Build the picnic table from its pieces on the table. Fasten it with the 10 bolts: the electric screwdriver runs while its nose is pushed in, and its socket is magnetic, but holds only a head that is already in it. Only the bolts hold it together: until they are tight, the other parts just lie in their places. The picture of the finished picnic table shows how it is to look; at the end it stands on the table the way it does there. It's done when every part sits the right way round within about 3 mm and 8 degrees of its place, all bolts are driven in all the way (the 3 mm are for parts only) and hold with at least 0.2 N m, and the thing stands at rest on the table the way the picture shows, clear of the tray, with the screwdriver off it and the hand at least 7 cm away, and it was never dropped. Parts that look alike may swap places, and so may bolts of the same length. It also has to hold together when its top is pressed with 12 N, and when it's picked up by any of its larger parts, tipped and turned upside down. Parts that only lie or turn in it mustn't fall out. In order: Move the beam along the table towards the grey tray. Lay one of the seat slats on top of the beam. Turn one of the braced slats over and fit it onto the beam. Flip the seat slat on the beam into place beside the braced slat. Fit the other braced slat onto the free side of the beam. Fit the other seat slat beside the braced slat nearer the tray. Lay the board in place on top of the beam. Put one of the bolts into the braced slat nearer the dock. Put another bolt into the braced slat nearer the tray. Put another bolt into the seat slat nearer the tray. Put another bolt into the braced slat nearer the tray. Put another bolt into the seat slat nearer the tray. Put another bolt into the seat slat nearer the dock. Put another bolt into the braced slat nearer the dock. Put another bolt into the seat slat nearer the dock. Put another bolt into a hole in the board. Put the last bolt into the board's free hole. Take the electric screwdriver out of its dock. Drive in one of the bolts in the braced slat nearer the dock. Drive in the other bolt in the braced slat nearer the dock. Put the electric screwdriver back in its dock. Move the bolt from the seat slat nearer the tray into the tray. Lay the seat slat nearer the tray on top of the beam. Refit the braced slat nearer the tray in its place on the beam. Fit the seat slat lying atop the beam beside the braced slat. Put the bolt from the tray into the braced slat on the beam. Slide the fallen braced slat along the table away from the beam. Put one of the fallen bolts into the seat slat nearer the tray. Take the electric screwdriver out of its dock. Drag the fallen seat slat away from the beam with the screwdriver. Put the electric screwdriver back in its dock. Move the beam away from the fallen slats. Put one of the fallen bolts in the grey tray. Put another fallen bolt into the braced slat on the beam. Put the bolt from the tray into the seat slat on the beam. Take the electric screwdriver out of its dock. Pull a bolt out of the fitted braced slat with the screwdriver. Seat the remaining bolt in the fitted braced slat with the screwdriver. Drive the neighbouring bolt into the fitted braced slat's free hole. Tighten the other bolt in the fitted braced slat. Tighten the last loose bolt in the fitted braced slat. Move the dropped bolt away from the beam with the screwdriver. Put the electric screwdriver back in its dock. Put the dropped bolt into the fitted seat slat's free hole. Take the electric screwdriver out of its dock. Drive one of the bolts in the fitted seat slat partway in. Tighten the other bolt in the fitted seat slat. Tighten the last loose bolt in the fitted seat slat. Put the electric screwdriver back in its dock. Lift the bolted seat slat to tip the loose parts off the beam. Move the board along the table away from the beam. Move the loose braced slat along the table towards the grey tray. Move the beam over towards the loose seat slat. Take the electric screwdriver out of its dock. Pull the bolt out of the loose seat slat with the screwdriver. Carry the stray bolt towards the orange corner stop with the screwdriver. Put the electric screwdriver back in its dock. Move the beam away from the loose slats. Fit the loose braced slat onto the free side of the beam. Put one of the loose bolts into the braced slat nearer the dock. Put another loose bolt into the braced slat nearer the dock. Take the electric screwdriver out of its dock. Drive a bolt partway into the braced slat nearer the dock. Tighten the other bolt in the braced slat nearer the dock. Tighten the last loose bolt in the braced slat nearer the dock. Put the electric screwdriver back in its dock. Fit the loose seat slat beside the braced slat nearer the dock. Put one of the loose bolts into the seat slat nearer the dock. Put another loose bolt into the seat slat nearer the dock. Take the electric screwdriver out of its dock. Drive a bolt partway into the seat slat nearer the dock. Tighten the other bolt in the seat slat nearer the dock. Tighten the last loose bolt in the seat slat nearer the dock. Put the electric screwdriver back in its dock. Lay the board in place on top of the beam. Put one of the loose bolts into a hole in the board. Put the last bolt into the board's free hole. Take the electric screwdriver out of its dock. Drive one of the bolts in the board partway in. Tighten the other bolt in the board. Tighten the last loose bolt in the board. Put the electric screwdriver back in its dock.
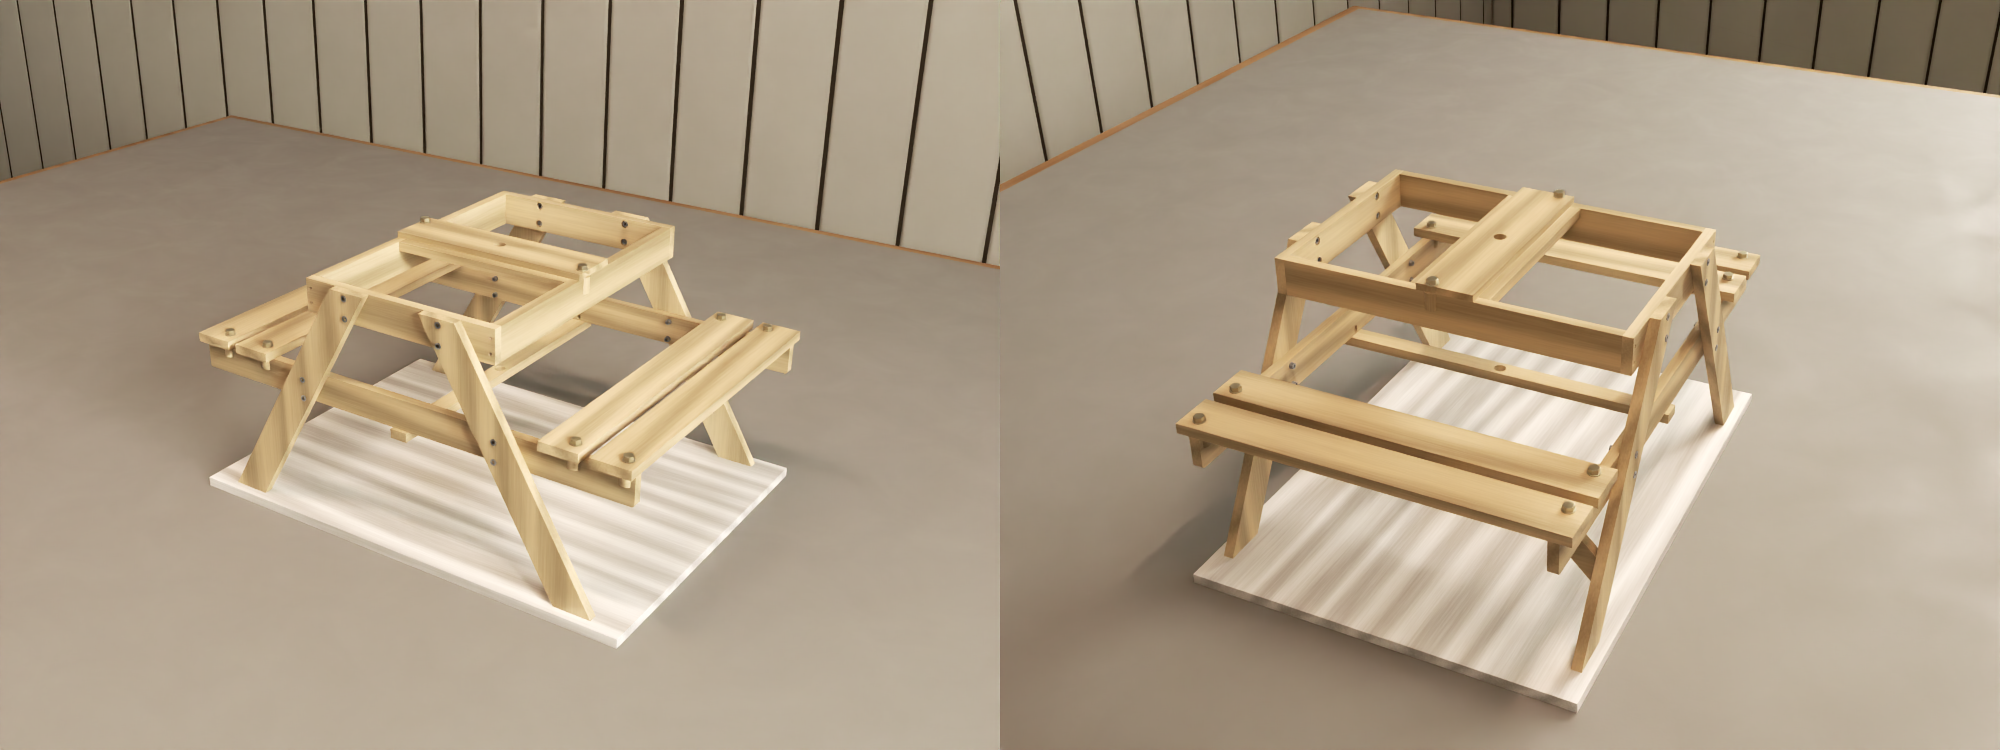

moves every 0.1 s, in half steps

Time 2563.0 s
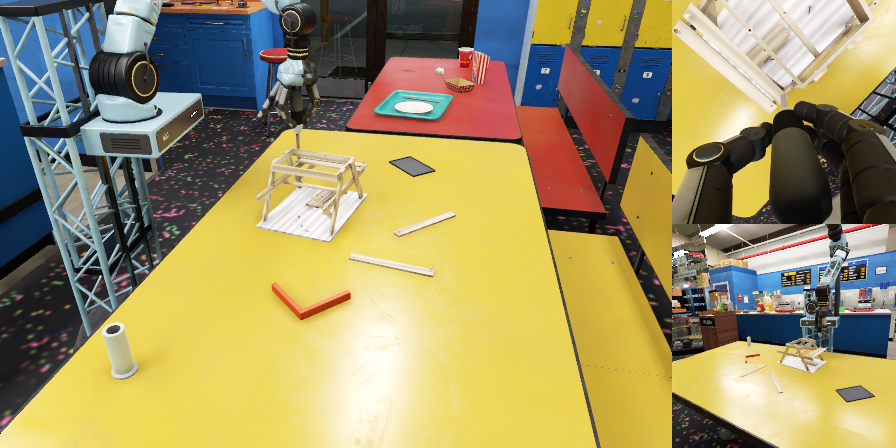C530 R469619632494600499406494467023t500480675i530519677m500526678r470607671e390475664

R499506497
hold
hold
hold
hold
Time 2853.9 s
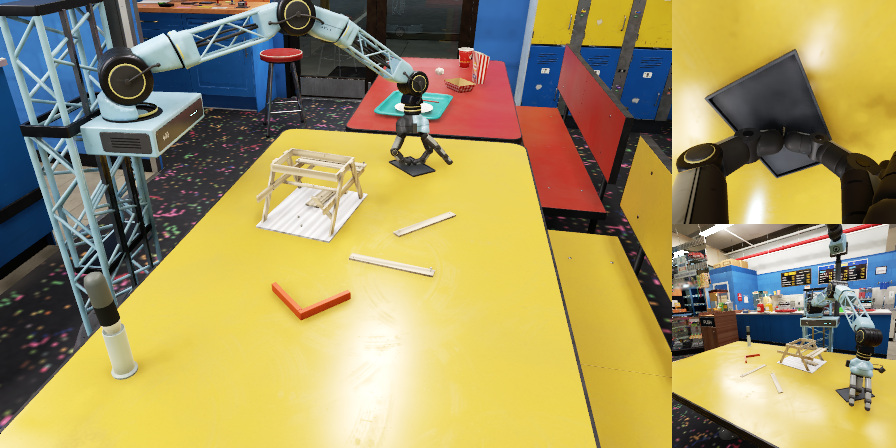C530 R564676675504599484600496500000t500487658i530624657m500510660r470624658e466550656

R501478498i500497503r500496503
R498478499i500497503r500498501
R498482499t500501500r500499500
Ri500498502r500499501
Ri500499501
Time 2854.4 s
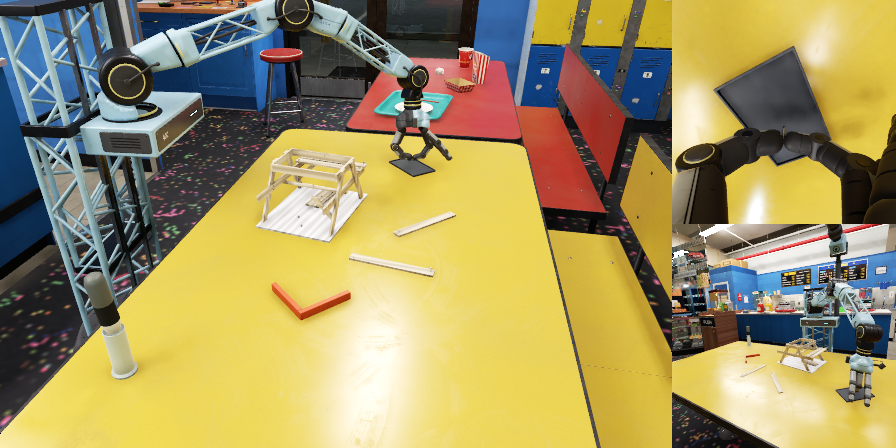C530 R564671675504599484600496500000t500487658i530620661m500510660r470620660e466546655

Ri500501499
hold
hold
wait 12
Rm500499499
hold
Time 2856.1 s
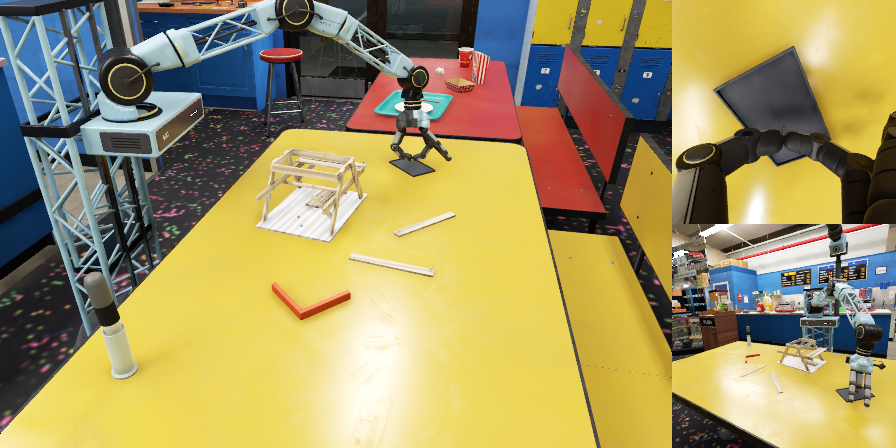C530 R564672675504599484600496500000t500487658i530619662m500510660r470619662e466546655

hold
hold
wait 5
R498498499m500498499
R495492497497500501500t500502499i500501499r500497502
R485484494494502503500i500499500r500495504
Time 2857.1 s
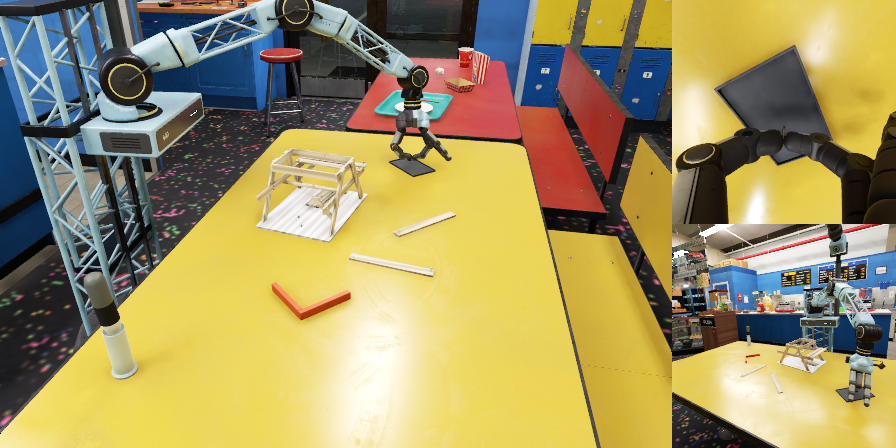C530 R564671674504598483600496500000t500487658i530618663m500510660r470619662e465546655

R468476487487502507500r500494504
R452472479481502510500i500501499m500497499r500495504
R434470471476502512500i500503498r500496503
R420472466470502513500
R411472466467504514500
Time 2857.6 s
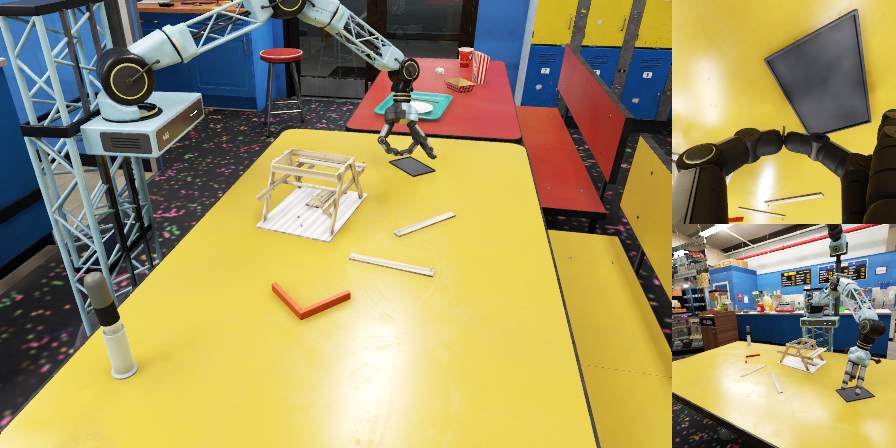C530 R549664668495594466600504498000t500487658i530615665m500510660r470612667e459538663

R410474465466504513500
R410476465464502512500
R408476464462500511500
R408478464461500509500
R409480463462500507500
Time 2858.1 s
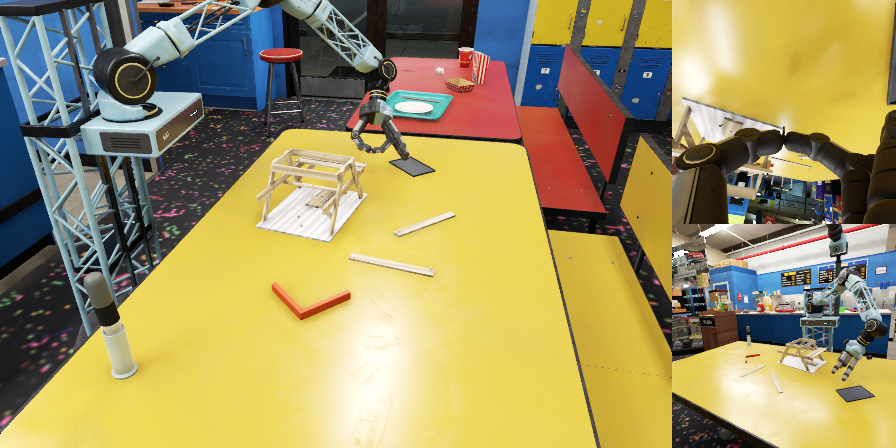C530 R527658659487580441599512494000t500487658i530617664m500510660r470611668e447531676

R411480464461498504500r500499500
R411476464462498503500
R408474464463496501500
R406472463462496500500
R406474463460494499500
